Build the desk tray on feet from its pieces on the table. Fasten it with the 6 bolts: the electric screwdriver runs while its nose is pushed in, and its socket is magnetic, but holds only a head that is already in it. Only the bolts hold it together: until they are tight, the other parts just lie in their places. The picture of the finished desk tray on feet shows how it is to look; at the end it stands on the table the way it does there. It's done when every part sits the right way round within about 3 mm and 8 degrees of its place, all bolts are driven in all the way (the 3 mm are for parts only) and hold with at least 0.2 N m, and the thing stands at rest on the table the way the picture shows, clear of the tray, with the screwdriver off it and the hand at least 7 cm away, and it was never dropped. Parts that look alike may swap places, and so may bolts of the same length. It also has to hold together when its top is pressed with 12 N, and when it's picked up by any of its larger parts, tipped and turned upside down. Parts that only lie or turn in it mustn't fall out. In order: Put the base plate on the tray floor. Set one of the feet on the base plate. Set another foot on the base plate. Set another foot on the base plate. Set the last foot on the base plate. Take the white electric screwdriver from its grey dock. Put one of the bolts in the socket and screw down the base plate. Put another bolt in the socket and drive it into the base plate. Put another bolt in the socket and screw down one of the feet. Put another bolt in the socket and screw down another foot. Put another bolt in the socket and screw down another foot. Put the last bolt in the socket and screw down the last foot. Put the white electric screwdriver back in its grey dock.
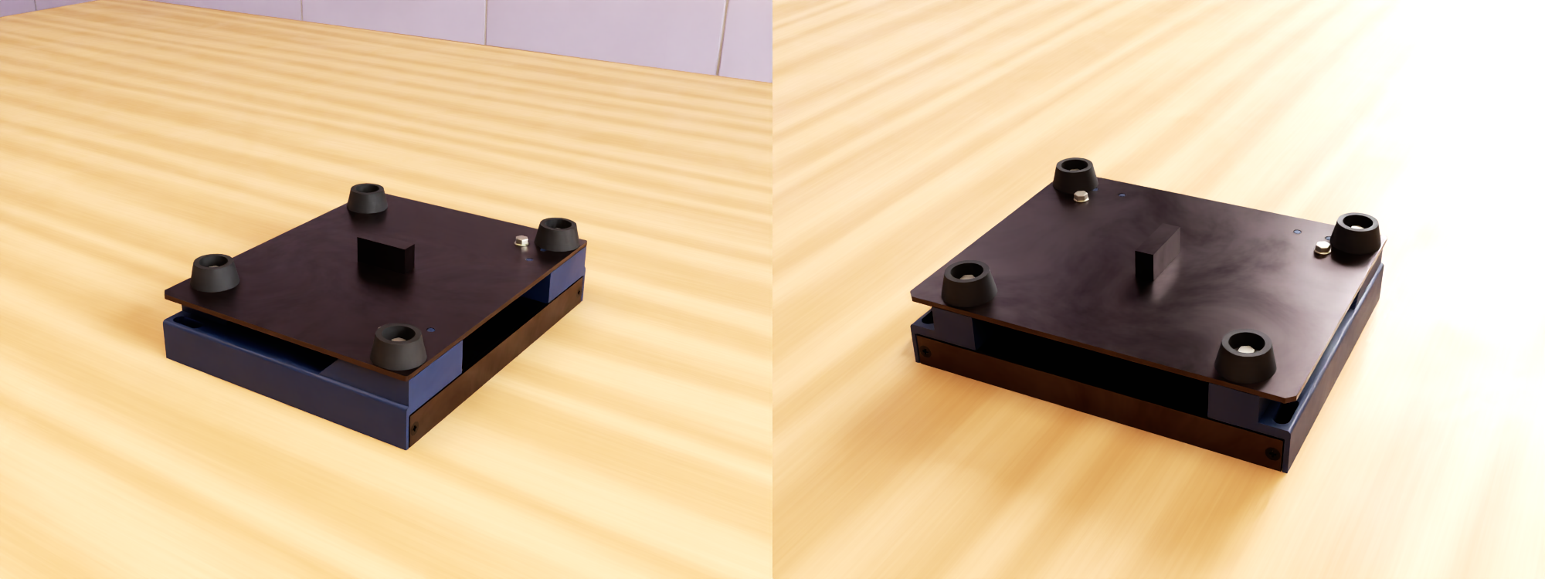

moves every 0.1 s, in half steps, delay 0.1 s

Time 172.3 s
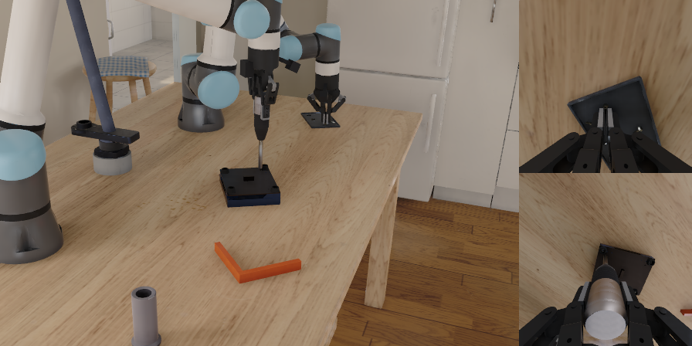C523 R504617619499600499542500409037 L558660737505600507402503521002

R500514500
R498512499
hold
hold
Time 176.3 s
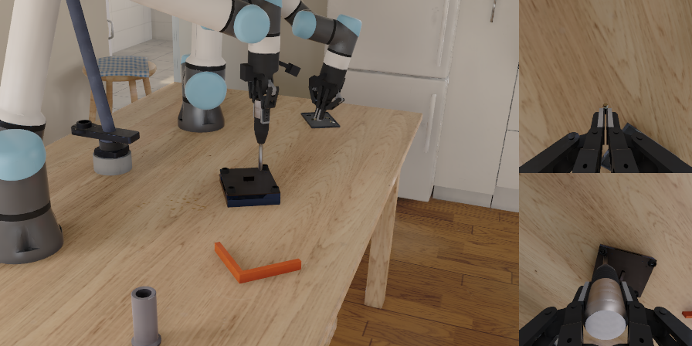C523 R504619619499600499542500409037 L548648708471596494432484571002

R498514499 L466484399475548534500
L468484400478540531500
L468486400483532525500
L471492400489522519500
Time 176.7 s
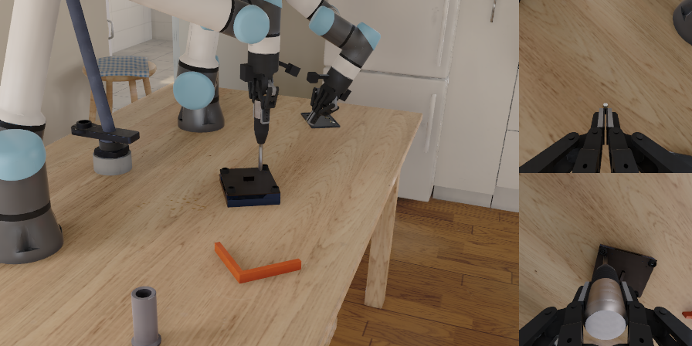C523 R504620619499600499542500409037 L541644686447585494465485592002

L473496400491516516500
R499514502 L475500398492512512500
L475500395495510509500
L473502397495508509500
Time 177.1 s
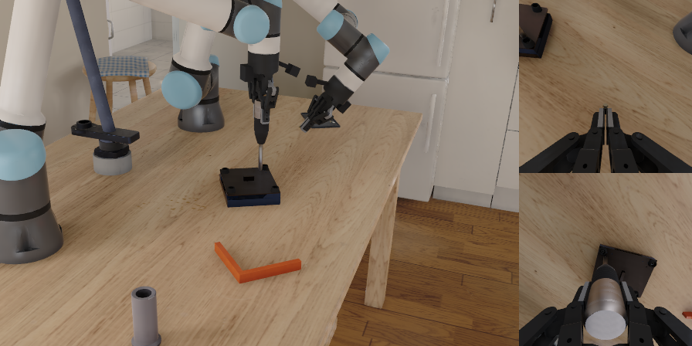C523 R504620619499600499542499409037 L535642664437578497480487597002

L473502397496508510500
L473500397496508510500
L472500396498508509500
R498514499 L470500397498508509500
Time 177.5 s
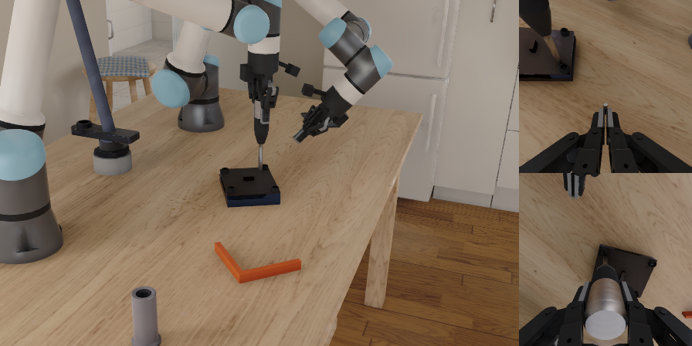C523 R504620619499600499542499409037 L529642642433574501488488599002

L472502398498510509500
L471502400499508510500
L469502401499508510500
L471502403499508510500
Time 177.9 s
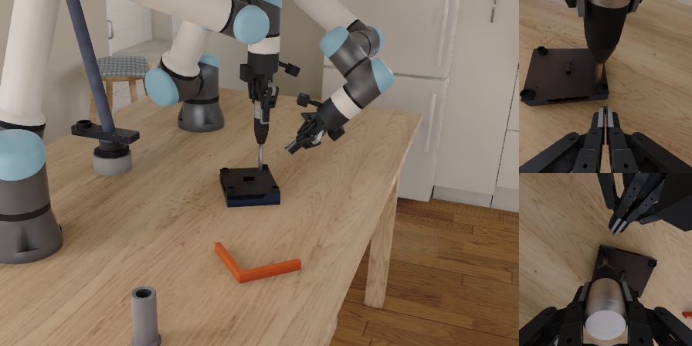C523 R504620619499600499542499409037 L523642620428570506496488599002

L473506410501508508500
L473516428501506508500
L473524449500504506500
L474530472
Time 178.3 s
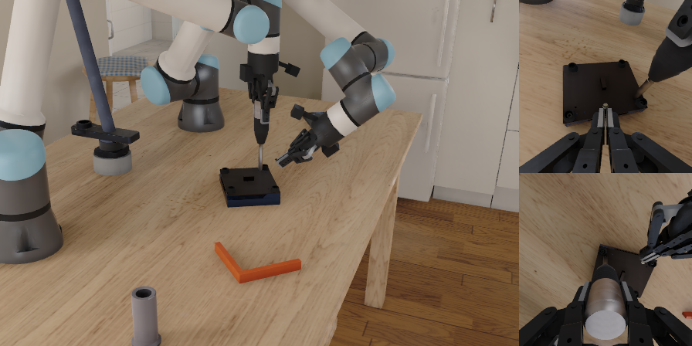C523 R504620619499600499542499409037 L517643601425565511504487599002

L481530489499500502500
L486524498
L492516503
hold
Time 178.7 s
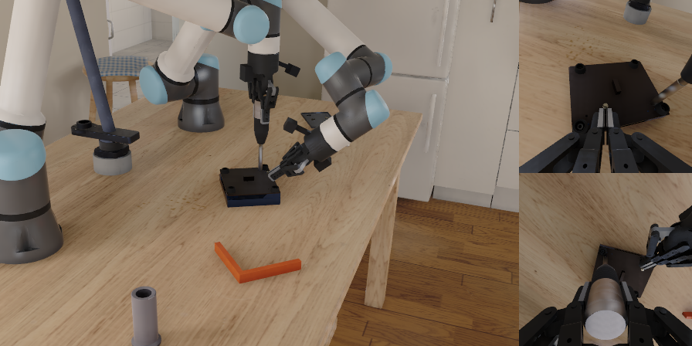C523 R504620619499600499542500409037 L512649597424564512505487599002

L500502500
hold
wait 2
L500502500
L503506500
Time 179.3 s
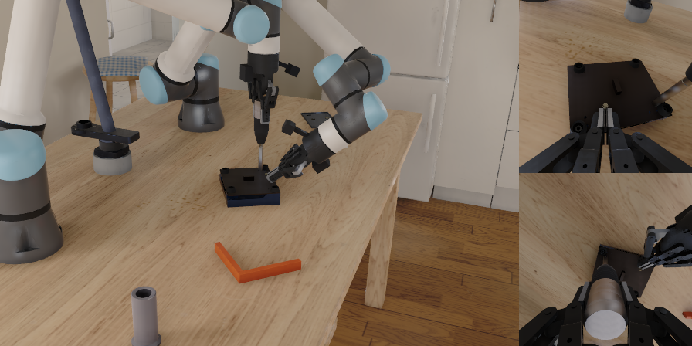C523 R504620619499600499542500409037 L512650597424564512505487599002

L503510500
L502512501
L500510500
hold
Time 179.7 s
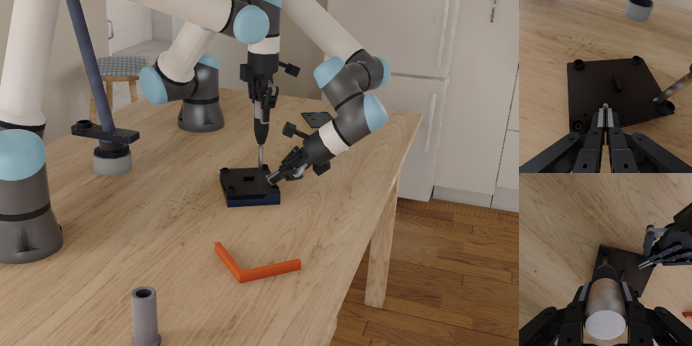C523 R504620619499600499542500409037 L512652597424564512505488599002

hold
L500506500501500498500
hold
hold
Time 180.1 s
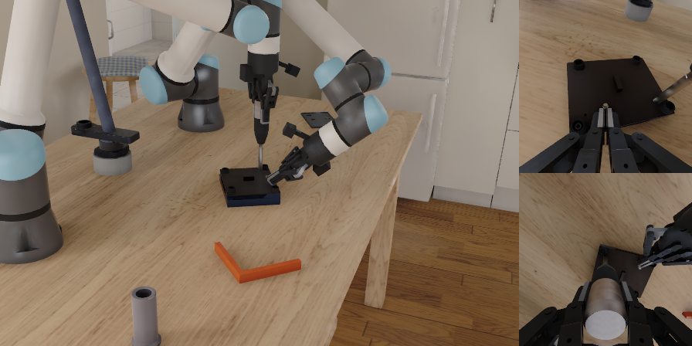C523 R504620619499600499542500409037 L512652597424564512505487599002

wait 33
R500510500
R500504500
R500494500
R500484500
R499474502
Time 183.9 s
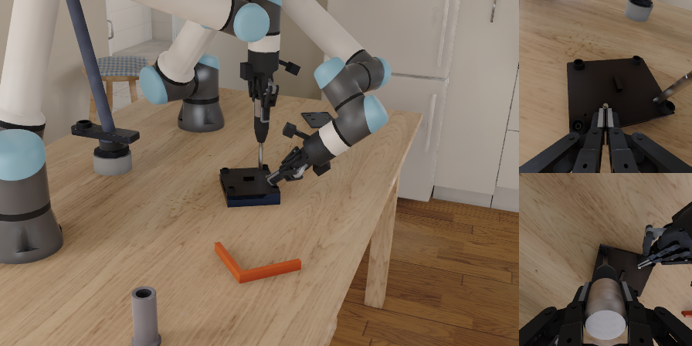C523 R504618619499600499542500409037 L512652597424564512505487599002

R499462502
R500466500 L503500500
R501474498 L506492500
R500482500 L510478504500498500500
